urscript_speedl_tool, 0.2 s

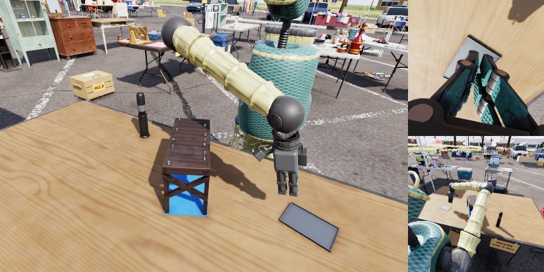R 260 444 455, 25 97 -6, 39 -5 92, 6. Base. Camera 564, 3 53 85, 100 -5 0

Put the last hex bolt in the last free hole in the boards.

speedl(in_tool([0.099, 0.004, -0.119, -0.23, -0.47, 1.24]), a=5)
rq_move(243)
set_base([0.000, 0.000, 0.00])
